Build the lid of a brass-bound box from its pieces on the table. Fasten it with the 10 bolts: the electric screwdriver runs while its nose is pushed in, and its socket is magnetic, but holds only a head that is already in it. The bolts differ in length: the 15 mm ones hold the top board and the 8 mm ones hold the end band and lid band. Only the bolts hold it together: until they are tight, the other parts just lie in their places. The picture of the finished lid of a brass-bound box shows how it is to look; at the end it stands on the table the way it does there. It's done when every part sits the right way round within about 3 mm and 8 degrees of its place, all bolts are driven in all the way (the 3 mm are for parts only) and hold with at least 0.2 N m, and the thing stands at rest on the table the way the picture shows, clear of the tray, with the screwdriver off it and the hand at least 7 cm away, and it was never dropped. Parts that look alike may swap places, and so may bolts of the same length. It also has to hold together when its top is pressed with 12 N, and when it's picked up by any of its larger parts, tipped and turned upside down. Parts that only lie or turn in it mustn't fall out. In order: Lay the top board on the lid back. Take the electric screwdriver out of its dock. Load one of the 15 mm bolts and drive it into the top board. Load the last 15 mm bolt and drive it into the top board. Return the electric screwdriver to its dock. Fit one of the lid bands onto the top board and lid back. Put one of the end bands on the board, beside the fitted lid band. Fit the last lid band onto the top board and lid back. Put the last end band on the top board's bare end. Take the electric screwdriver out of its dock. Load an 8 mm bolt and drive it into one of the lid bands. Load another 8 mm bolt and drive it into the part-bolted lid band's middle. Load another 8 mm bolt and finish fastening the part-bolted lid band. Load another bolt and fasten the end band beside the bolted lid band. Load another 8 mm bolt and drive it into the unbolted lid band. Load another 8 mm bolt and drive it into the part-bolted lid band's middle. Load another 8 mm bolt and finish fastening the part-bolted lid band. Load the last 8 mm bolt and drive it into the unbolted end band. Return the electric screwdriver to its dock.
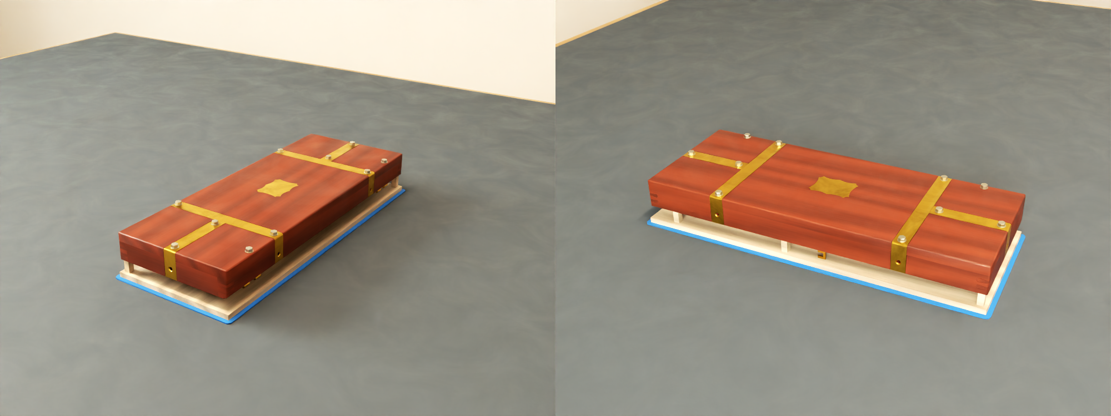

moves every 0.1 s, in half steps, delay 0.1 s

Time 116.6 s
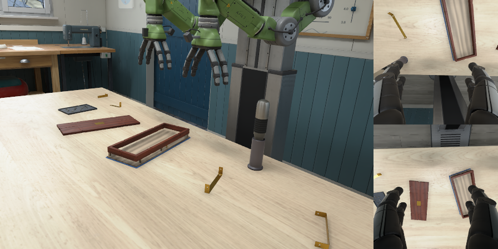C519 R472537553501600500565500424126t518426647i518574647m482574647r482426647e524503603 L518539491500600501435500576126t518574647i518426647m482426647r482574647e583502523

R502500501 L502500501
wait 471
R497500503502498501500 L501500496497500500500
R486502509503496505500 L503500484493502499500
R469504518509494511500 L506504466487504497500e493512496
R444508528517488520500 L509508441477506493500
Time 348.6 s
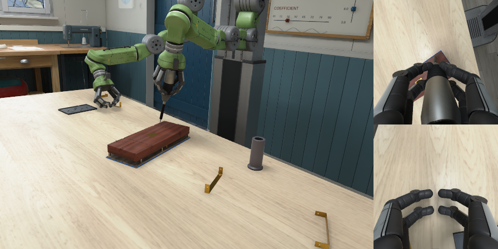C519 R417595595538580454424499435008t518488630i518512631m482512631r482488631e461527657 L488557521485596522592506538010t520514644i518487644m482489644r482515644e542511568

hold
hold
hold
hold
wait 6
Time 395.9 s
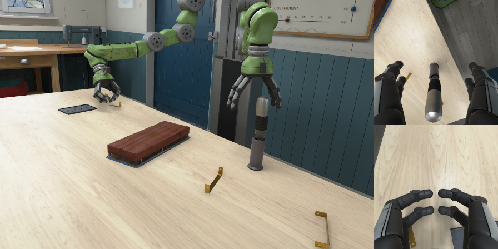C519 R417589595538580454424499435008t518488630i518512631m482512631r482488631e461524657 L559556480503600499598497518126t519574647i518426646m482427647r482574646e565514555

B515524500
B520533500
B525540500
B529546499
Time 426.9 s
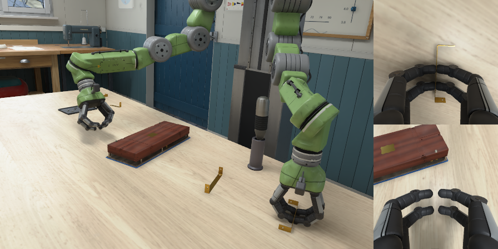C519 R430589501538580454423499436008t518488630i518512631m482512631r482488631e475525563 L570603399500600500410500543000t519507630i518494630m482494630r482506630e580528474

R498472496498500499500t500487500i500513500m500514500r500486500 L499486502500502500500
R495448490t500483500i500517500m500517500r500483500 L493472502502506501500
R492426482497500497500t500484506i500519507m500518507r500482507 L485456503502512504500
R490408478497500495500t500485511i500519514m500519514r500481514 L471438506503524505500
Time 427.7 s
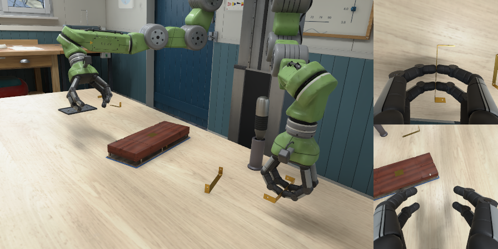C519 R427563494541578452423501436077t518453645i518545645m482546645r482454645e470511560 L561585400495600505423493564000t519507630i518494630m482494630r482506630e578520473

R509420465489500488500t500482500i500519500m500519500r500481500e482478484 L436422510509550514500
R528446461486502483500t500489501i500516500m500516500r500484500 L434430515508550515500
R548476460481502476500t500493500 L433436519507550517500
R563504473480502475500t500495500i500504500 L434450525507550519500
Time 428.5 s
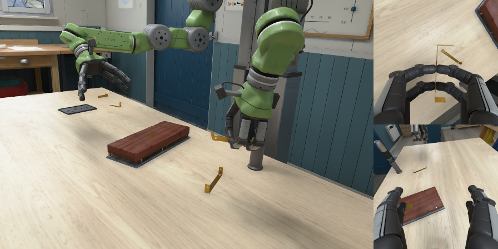C519 R443550482556554438423507437126t518426647i518574647m482574647r482426647e475514559 L533561409482596522490476597000t519507630i518494630m482494630r482506630e569507467

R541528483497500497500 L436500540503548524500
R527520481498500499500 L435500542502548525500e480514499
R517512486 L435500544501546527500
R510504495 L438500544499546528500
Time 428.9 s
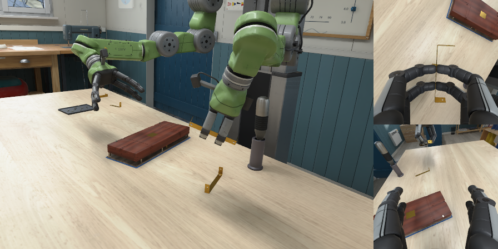C519 R452556479558551436423509437126t518426647i518574647m482574647r482426647e481520560 L519561417476592531530477592000t519507630i518494630m482494630r482506630e565509468

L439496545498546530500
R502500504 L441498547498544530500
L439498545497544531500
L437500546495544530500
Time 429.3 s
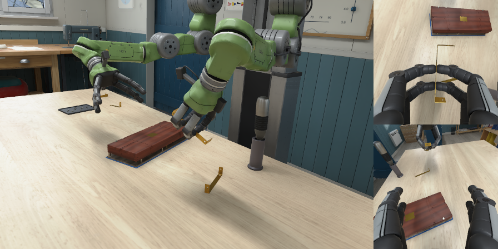C519 R453556478558551436423509437126t518426647i518574647m482574647r482426647e482521560 L505561427469586539564488576000t519507630i518494630m482494630r482506630e562512470

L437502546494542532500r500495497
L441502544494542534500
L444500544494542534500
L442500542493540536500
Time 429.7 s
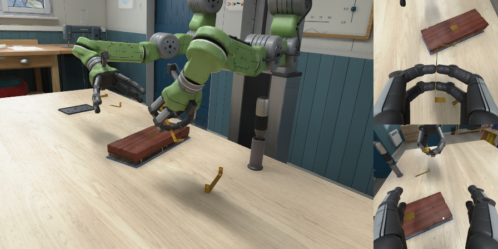C519 R453556478558551436423509437126t518426647i518574647m482574647r482426647e482521560 L491561437463580547585509551000t519507630i518494630m482494630r482506630e557516471

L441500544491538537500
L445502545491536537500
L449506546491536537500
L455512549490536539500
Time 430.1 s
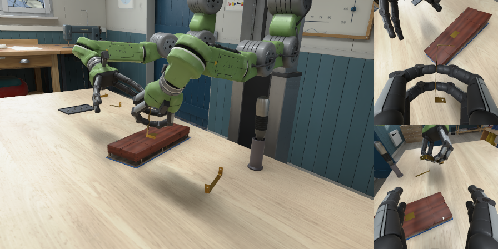C519 R453556478558551436423509437126t518426647i518574647m482574647r482426647e482521560 L478562446458573554591535524000t519507630i518494630m482494630r482506630e553520472

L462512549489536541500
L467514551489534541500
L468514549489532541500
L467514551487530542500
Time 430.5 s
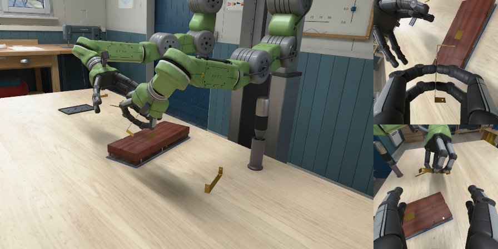C519 R453556478558551436423509437126t518426647i518574647m482574647r482426647e482521560 L469565457453564561579561496000t519507630i518494630m482494630r482506630e551526475

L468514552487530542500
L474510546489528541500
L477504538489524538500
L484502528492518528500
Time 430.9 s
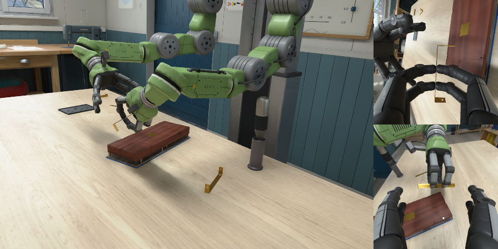C519 R453556478558551436423509437126t518426647i518574647m482574647r482426647e482521560 L461567467449555566554580474000t519507630i518494630m482494630r482506630e550532478

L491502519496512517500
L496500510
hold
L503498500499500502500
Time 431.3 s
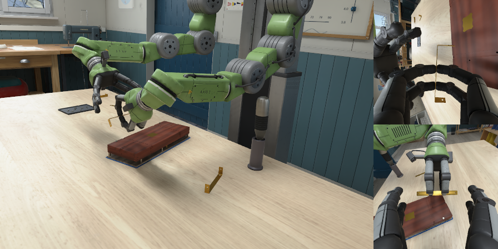C519 R453556478558551436423509437126t518426647i518574647m482574647r482426647e482521560 L458568471448550569539586466000t519507630i518494630m482494630r482506630e549534480

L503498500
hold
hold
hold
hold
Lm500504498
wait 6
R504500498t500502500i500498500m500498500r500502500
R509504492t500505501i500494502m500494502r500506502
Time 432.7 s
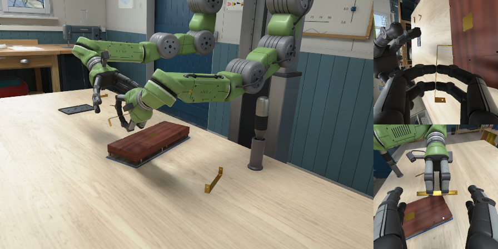C519 R453556478558551436423509437126t518426647i518574647m482574647r482426647e482521560 L459568471448550569538586466000t519507630i518494630m482494630r482506630e549534480

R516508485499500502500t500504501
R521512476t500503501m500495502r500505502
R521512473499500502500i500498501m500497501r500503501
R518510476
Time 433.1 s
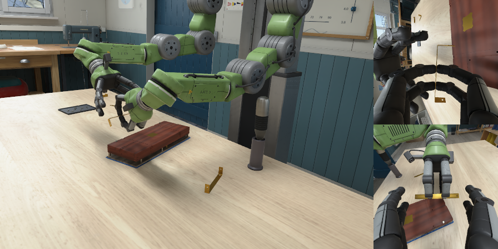C519 R456558474558551436423508437123t518430648i518568649m482569649r482431649e483522559 L459568471448550569538586466000t519507630i518494630m482494630r482506630e549534480

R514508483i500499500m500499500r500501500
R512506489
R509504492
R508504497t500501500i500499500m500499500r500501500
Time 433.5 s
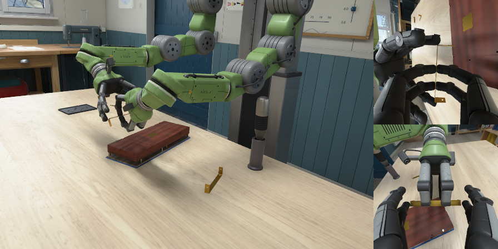C519 R459560470558551436423508437120t518431648i518567649m482567649r482433649e484523557 L459568471448550569538586466000t519507630i518494630m482494630r482506630e549534480

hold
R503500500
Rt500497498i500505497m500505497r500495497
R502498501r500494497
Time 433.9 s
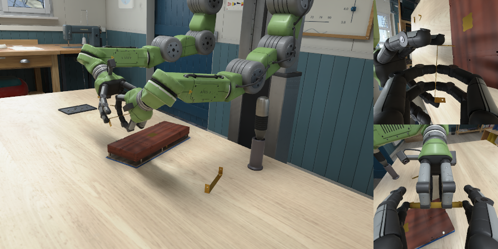C519 R460561469558551436423508437118t518432648i518566649m482566649r482433649e484523557 L459568471448550569538586466000t519507630i518494630m482494630r482506630e549534480

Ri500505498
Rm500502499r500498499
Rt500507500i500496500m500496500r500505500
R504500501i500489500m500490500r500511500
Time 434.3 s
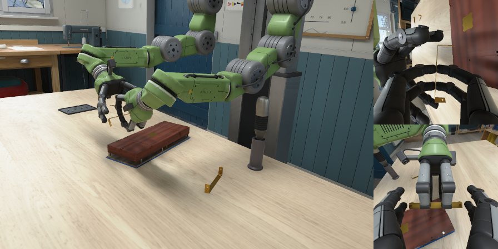C519 R460561469558551436423508437126t518429646i518571647m482571646r482428646e484523557 L459568471448550569538586466000t519507630i518494630m482494630r482506630e549534480

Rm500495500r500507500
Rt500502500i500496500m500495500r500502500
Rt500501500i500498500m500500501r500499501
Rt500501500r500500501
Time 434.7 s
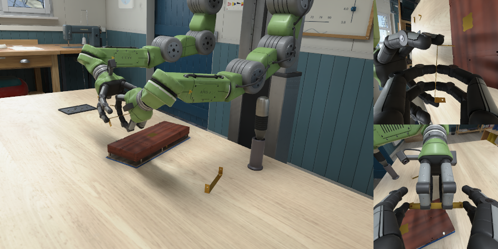C519 R460561469558551436423507437109t518436647i518561647m482565646r482434646e485524557 L459568471448550569538586466000t519507630i518494630m482494630r482506630e549534480

Rt500503500
Rt500500501i500498501m500496501r500504501
Rt500504501i500492501m500490502r500510502
Rt500505501i500489501m500487502r500513502
Rr500512502
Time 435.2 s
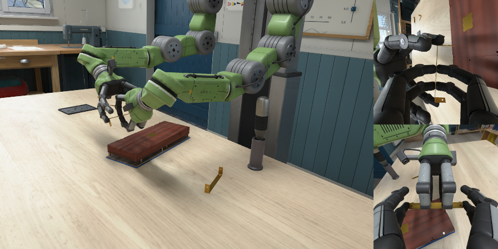C519 R460561469558551436423507437101t518439648i518556648m482565647r482435647e485524557 L459568471448550569538586466000t519507630i518494630m482494630r482506630e549534480

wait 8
Li500503499
hold
Lt500499499i500502499m500502498r500497498
Lt500500499i500500499m500501500r500499500
Lt500501500i500499500m500499500r500501500
Lt500502500i500498500m500498500r500502500
Lt500502500i500498500m500498500r500502500
Lt500503500i500497500m500497500r500503500
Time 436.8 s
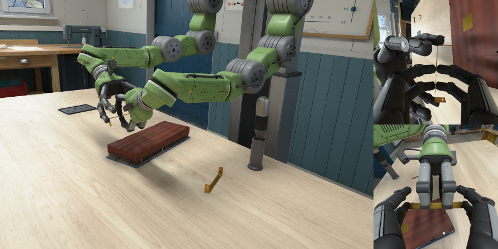C519 R460561469558551436423508437090t518443648i518549648m482564647r482435647e485524557 L459568471448550569538586466001t519509630i518492630m482492630r482508630e549534480

Lt500506500i500493500m500493500r500507500
Lt500506500i500493500r500507500
hold
Li500497501m500497501
hold
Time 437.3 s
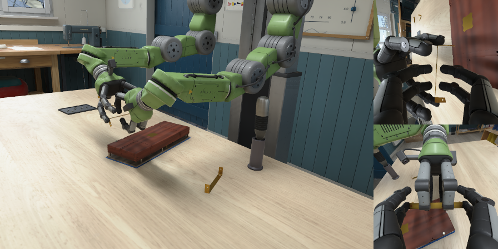C519 R460561469558551436423508437090t518443648i518549648m482564647r482435647e485524557 L459568471448550569538586466014t519515630i518485630m482486630r482515630e549534480

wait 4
L503496500
L508492494
L513488488
L520480477
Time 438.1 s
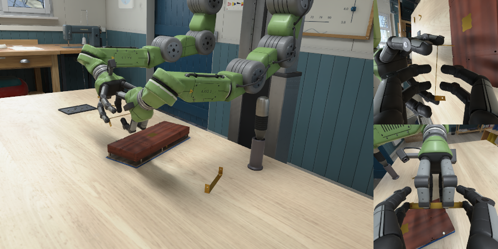C519 R460561469558551436423508437090t518443648i518549648m482564647r482435647e485524557 L459567470448551569538586466015t519516630i518484631m482484631r482516630e549534479

L530470465
L533468462
L529476470
L517484480
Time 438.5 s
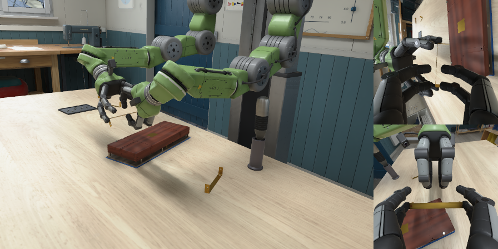C519 R460561469558551436423508437090t518443648i518549648m482564647r482435647e485524557 L465561463448550569538586466015t519516630i518484631m482484631r482516630e551532477

L507492492
L503496500
hold
hold
hold
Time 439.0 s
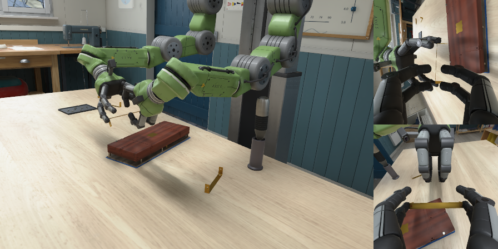C519 R460561469558551436423507437090t518443648i518549648m482564647r482435647e485524557 L467560461448550569538586466015t519516630i518484631m482484631r482516630e552530475

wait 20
L504498498497500497500
L509498489492500493500
L518496476485500490500
L530496462475502483500
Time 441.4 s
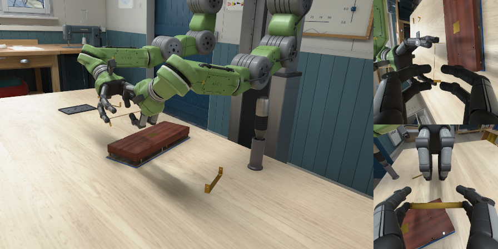C519 R460561469558551436423508437090t518443648i518549648m482564647r482435647e485524557 L468560459450555567541583463015t519516630i518484631m482484631r482516630e551530475

L540496450466502476500
L547496440461502472500
R502500501502502501500 L549496437458502469500
R503502503504508501500 L549494434457502468500
